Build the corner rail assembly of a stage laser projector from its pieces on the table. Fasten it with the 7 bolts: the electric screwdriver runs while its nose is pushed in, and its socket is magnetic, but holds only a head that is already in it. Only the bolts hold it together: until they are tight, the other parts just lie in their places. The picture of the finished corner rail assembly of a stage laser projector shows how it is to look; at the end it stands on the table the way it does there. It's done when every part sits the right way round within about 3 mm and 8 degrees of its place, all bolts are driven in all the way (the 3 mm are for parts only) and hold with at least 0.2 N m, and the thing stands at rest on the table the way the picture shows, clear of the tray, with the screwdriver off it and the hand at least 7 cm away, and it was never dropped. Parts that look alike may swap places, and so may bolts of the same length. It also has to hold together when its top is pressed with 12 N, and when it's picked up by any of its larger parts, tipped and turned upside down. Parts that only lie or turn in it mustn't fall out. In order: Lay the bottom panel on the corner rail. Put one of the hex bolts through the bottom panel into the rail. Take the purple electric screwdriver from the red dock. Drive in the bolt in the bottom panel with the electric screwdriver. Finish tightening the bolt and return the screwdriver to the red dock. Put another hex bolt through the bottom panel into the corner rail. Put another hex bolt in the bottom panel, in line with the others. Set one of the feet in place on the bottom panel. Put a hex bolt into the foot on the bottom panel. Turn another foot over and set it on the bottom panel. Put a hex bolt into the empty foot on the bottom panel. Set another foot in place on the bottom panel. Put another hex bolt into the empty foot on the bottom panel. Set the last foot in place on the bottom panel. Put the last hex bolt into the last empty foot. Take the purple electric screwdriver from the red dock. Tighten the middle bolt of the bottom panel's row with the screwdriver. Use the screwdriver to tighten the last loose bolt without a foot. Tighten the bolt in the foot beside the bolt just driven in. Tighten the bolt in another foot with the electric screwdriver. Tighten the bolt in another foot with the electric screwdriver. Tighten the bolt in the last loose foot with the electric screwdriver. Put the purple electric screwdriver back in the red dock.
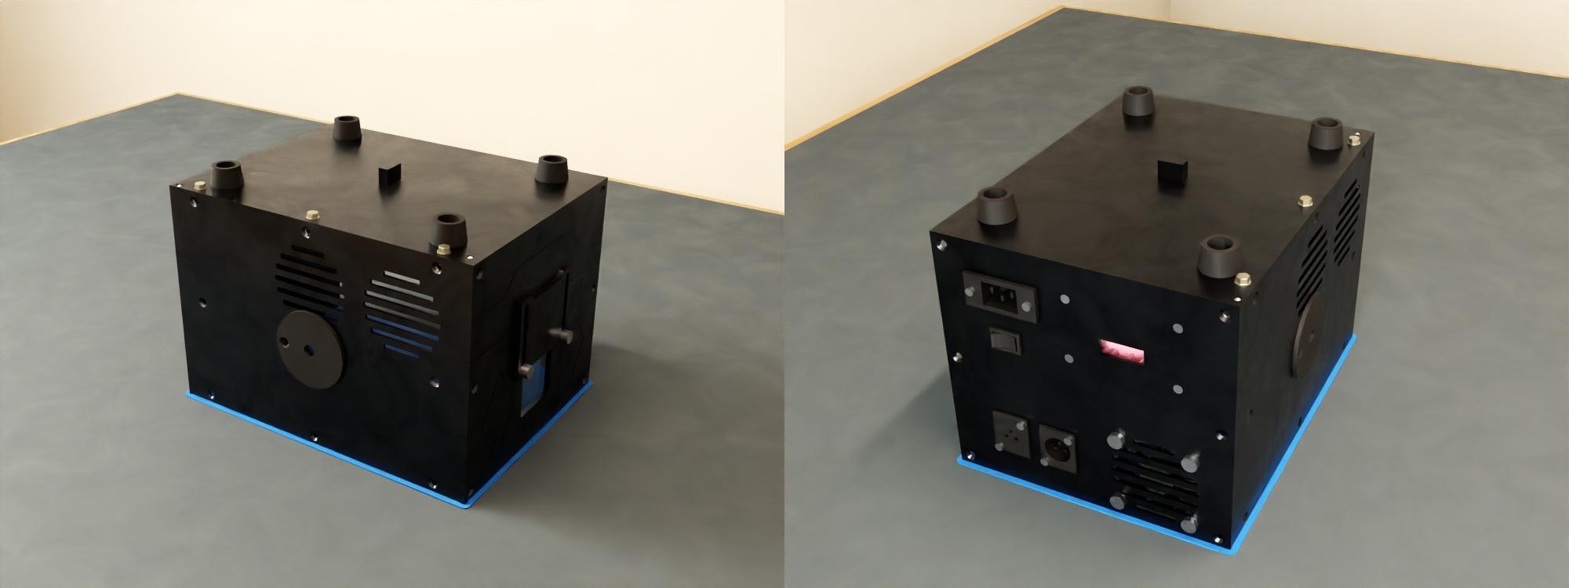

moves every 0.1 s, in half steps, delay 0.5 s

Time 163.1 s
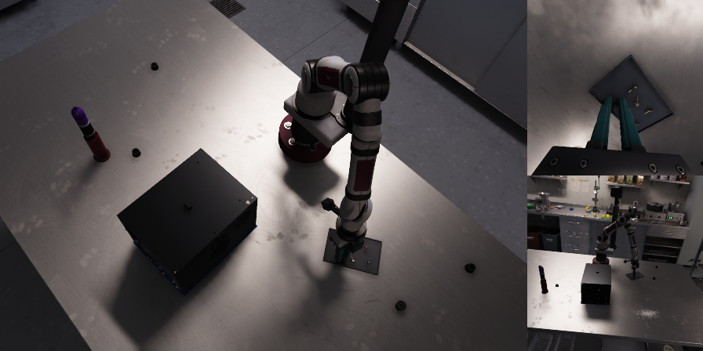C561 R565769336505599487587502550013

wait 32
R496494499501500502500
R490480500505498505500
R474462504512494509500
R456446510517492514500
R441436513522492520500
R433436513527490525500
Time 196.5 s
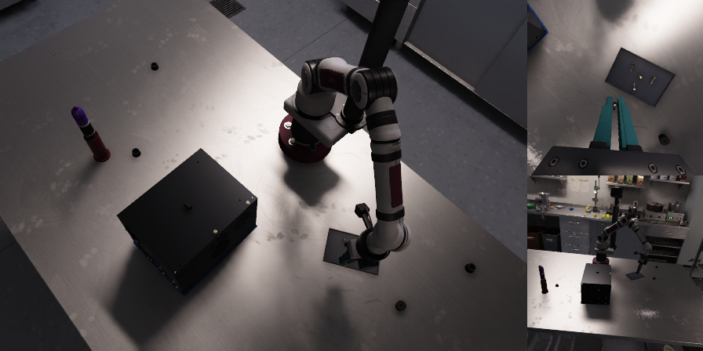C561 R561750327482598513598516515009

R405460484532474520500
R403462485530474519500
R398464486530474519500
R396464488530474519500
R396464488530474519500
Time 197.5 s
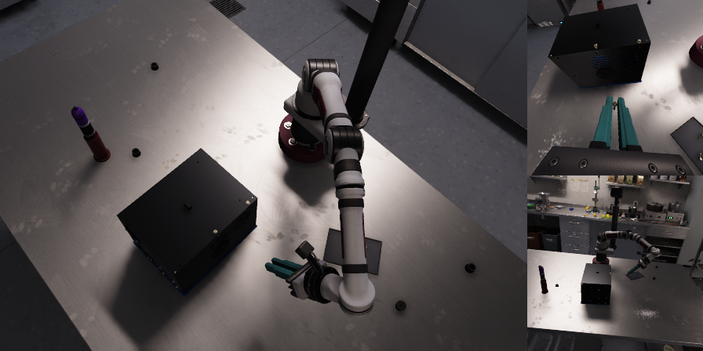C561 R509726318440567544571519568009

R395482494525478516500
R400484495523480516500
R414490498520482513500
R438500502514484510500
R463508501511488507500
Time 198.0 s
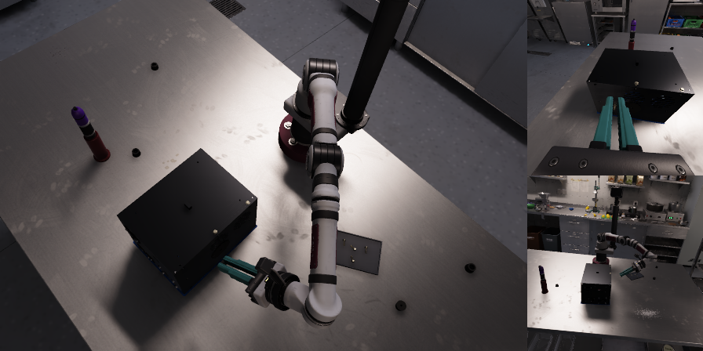C561 R483719316424548544554508584009

hold
R496502499
hold
hold
hold
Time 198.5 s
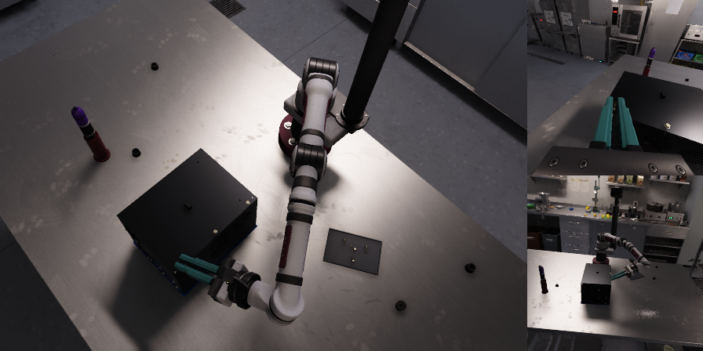C561 R465717316415534540542499591009

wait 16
R502502500
R501506502
R501506502
R501504502
R502504500
R502504500
R501504502
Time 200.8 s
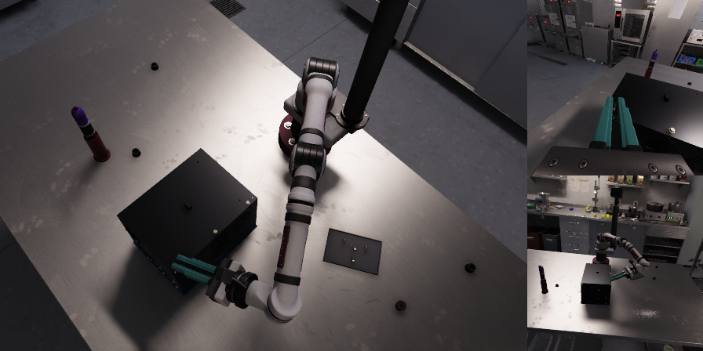C561 R464718316414533539541498591009

R500504502
R500504500
hold
R502504500
hold
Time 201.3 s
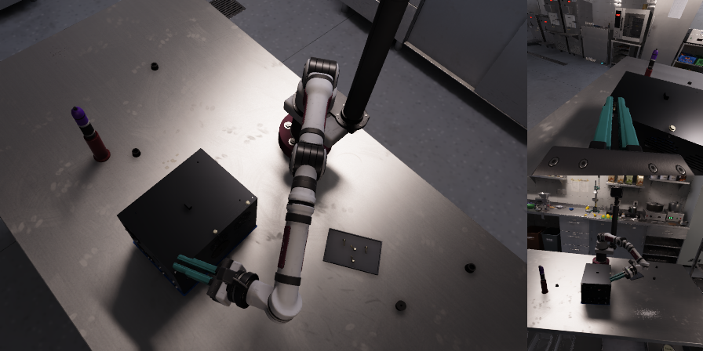C561 R464719317414533539541498591009

R500508500
R500510500
R500500500500500500500
hold
hold
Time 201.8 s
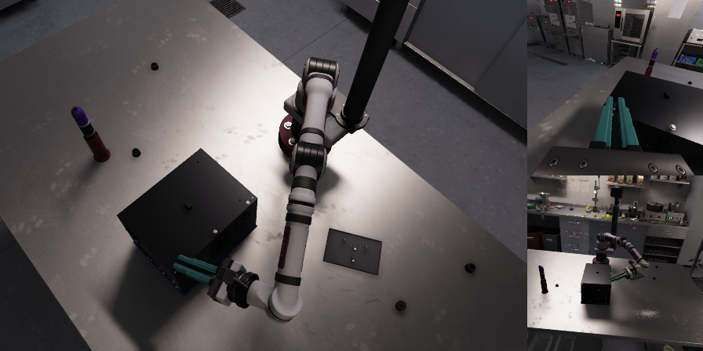C561 R464719317414532539540498591009

hold
hold
hold
hold
hold
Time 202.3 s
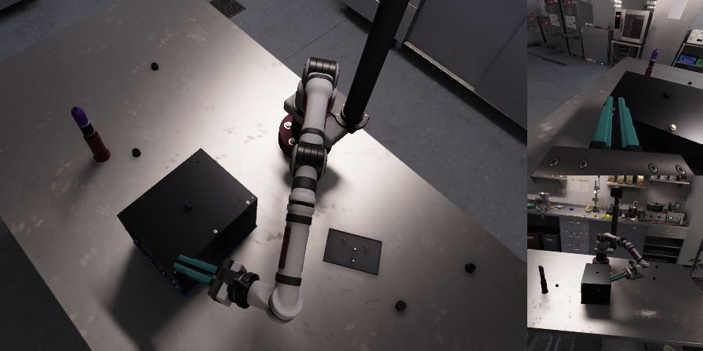C561 R464719317414532539541499591009

R498502500500500498500
hold
hold
R502502500
R502502499
R504502499
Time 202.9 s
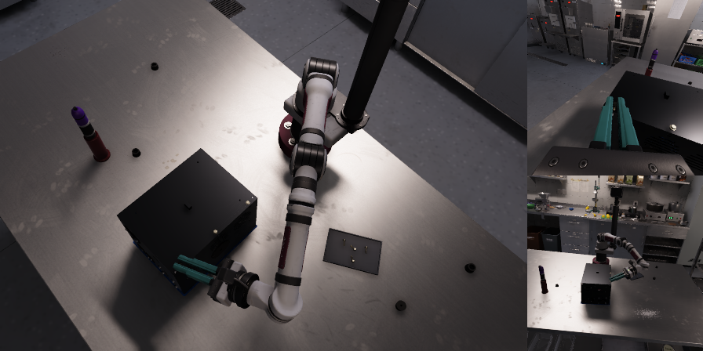C561 R464719317414532539541498591009

hold
R504504501
R501504502
R499504504
R495504503
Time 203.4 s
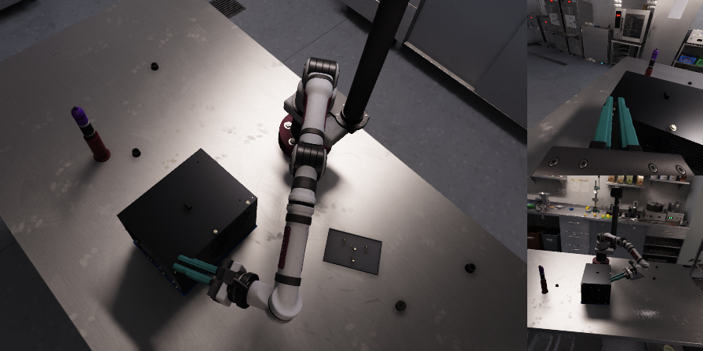C561 R464719316414533539541498591009

hold
R498504500
hold
R500506498
hold
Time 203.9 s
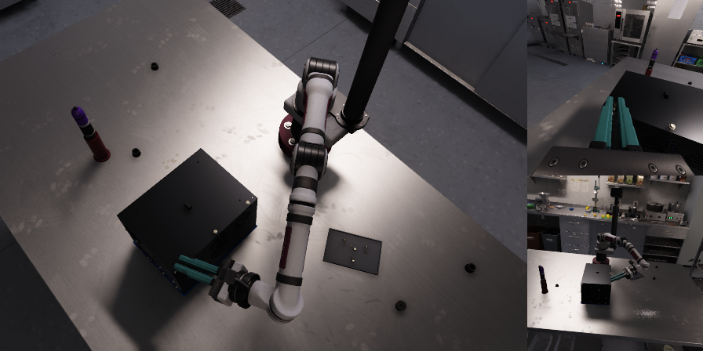C561 R464719317414532539540498591009

R502506499
hold
hold
hold
hold
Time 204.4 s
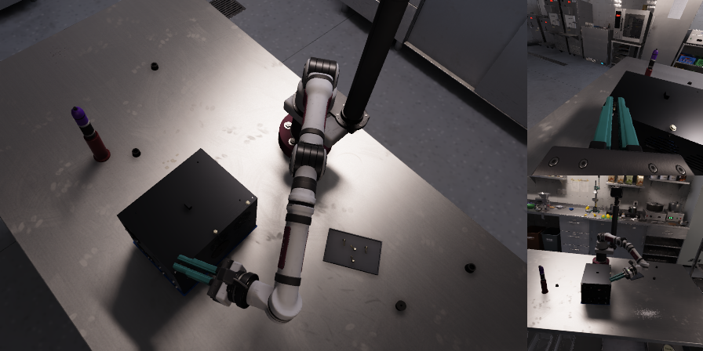C561 R464719317414532539541498591009

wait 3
R502504500
R503502503
R501500502
R500502502
hold
R500504500
hold
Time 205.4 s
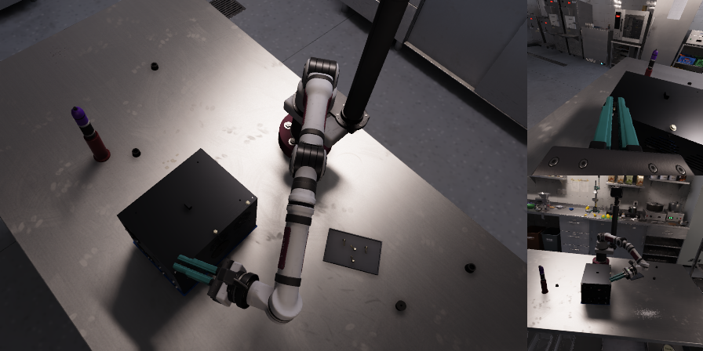C561 R464719317414532539541498591009

R502504500
hold
R504504499
hold
R504502501
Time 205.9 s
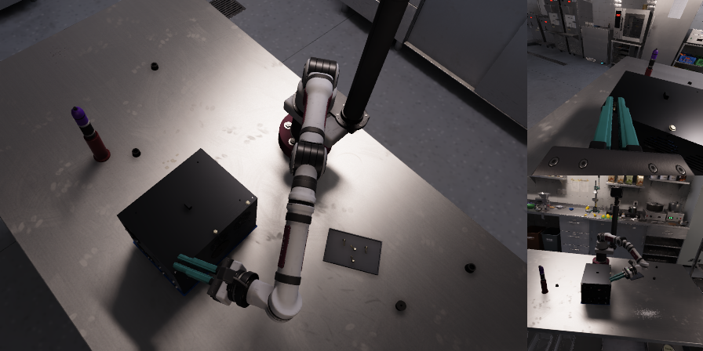C561 R464719317414533539541498591009

R503504503
hold
R500504502
R497504503
R498504501
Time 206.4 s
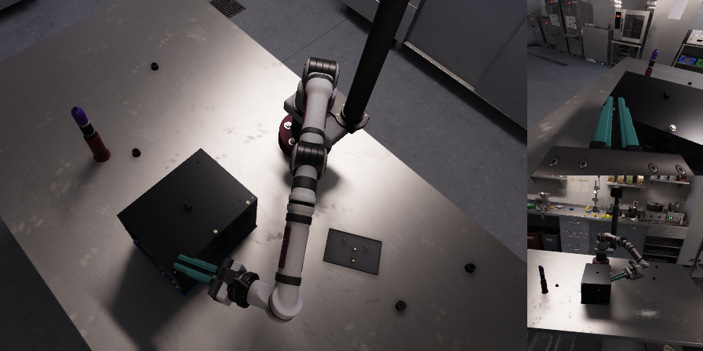C561 R464719317414532539540498591009

hold
hold
R500506500
hold
hold
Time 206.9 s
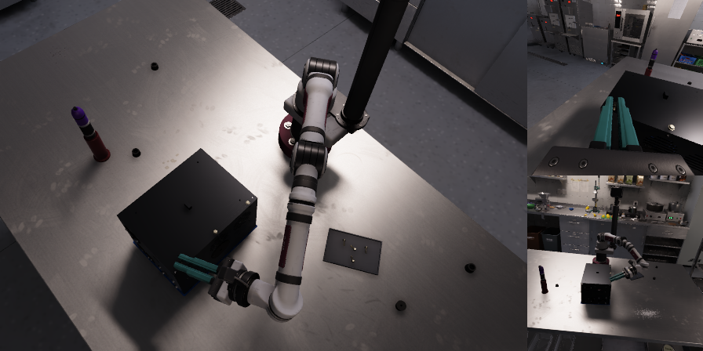C561 R464719317414533539540498591009

hold
hold
hold
hold
hold
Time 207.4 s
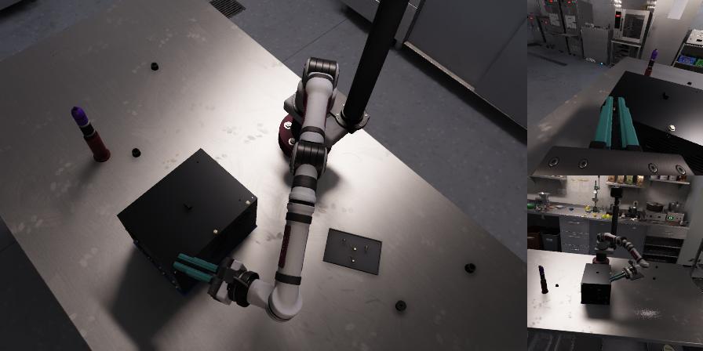C561 R464719317414532539541498591009

hold
R499504498
R499500496
R497500495
R495500497
hold
R500502500
R502504499
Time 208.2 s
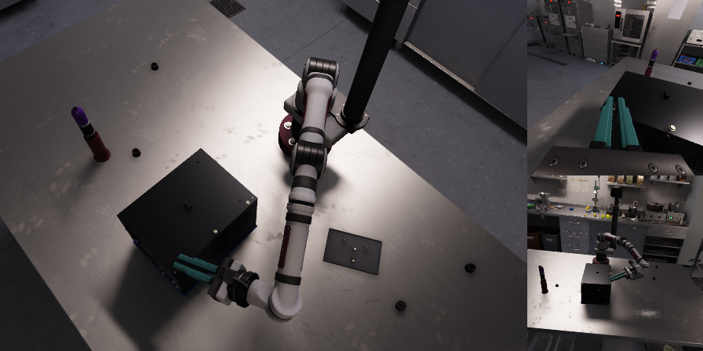C561 R464719317414533539541498591009

R503504497
R503504497
R504504499
hold
R503504503
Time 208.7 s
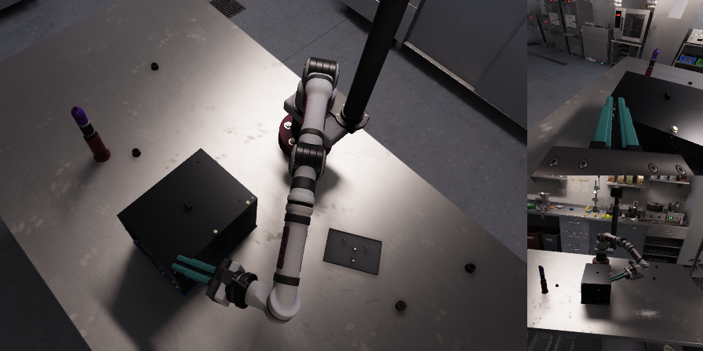C561 R463719316414532539540498591009

R501504502
R499504504
R497504503
R495504503
R498504500
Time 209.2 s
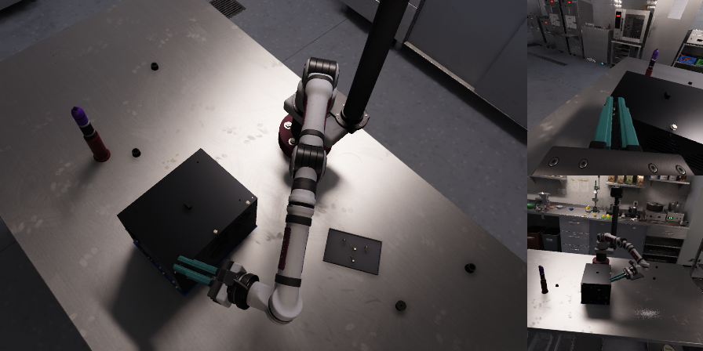C561 R464719316414532539540498591009

R500506498
R501506496
hold
R501508496
hold
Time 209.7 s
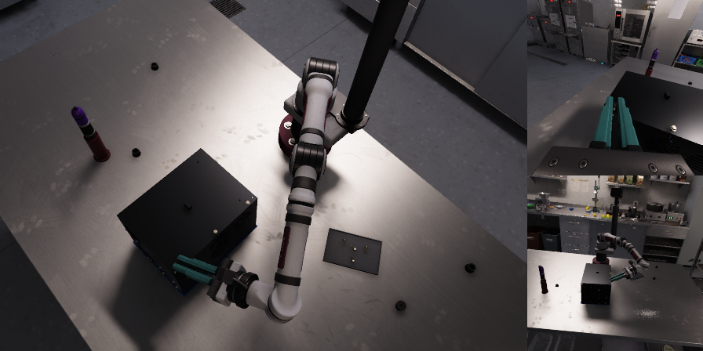C561 R464719317414532539541498591009

hold
hold
hold
hold
hold
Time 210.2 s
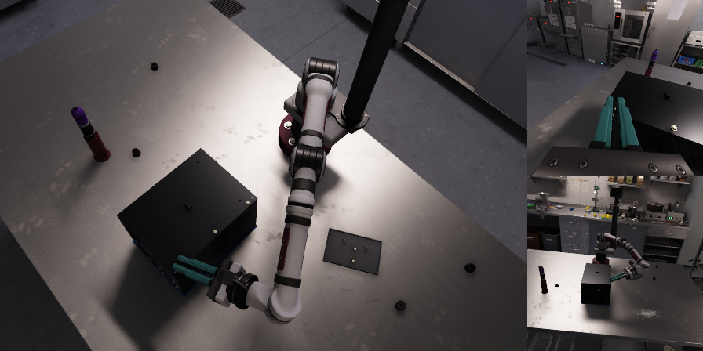C561 R464720316414532539541498591009

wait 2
R499508496
R501508496
R504506499
R504506501
hold
R500506502
hold
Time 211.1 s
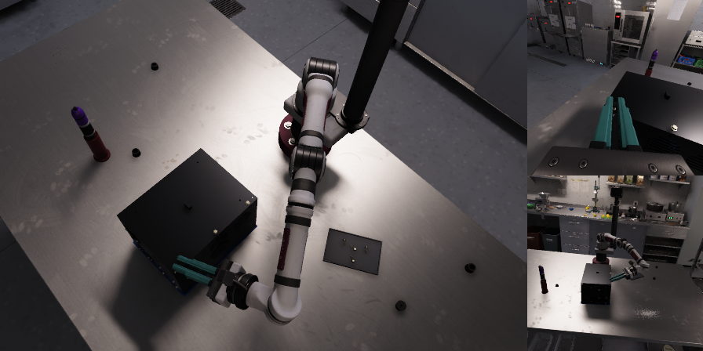C561 R464720316414532539541498591008

R498506501
hold
hold
R500500498
hold
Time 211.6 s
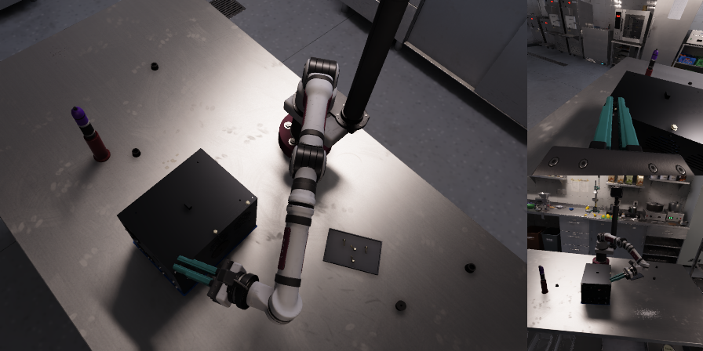C561 R464720316414532539540498591008

hold
hold
hold
hold
hold
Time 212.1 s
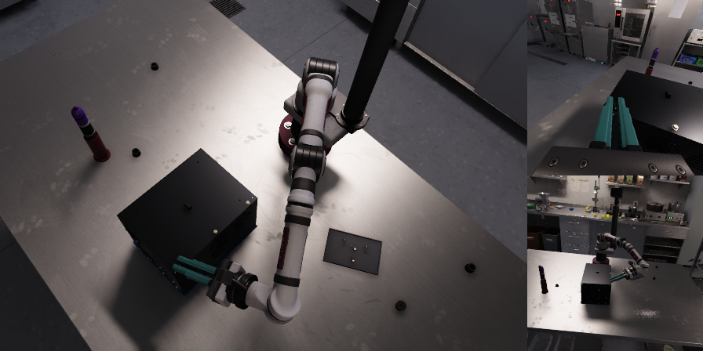C561 R464720316414533539541498591008

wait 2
R502502499
R500504500
R500506500
R500506500
R500506500
R500506500
R502504500
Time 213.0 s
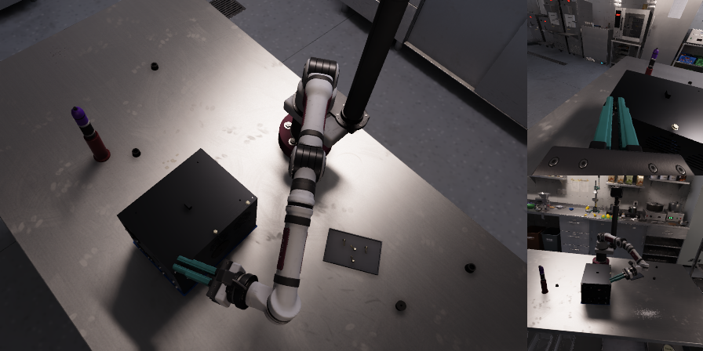C561 R464721316414533539541498591008

hold
R501504502
R500506502
hold
R498504501
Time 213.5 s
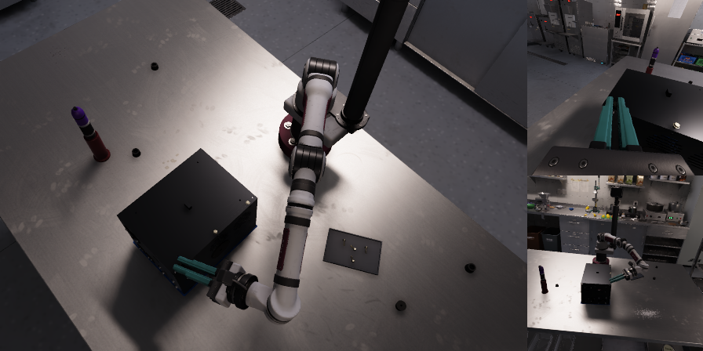C561 R464722317414532539540498591008

R500504500
R500504498
hold
R502504499
hold
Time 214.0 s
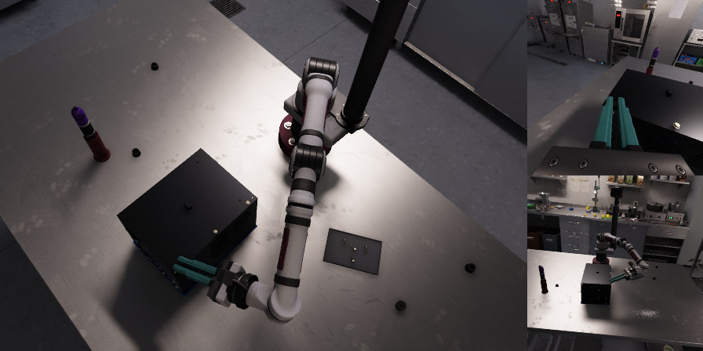C561 R464722317414532539540498591008

hold
hold
R500504500
hold
hold
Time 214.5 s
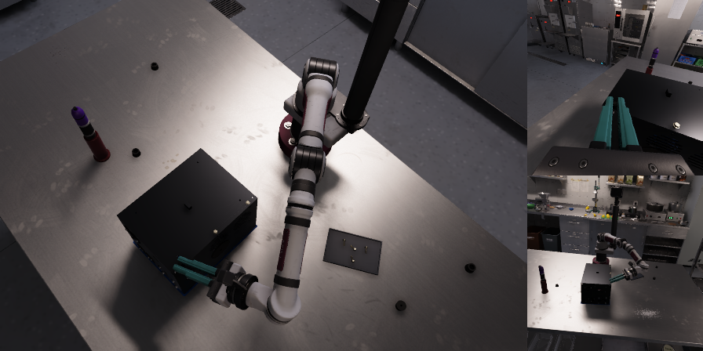C561 R464722317414532539541498591008

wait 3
R500504500498500500515
R500504500498500500511
hold
R500502500
hold
R507486497
R514472493
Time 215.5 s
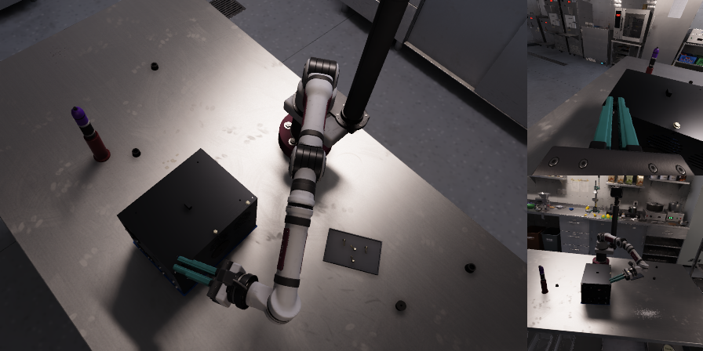C561 R464722317414532539541499591008

R516466492
R514470493
R509480496
hold
hold
